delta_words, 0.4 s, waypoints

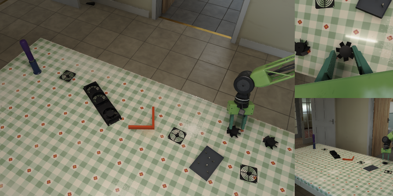R 435 1035 642, -1 90 -43, -100 0 4, 47. Base. Camera 1084, 0 78 63, 100 0 0

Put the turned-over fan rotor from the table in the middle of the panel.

R left 2 down 29 near 6 tipaway 1 ccw 1 B500500500
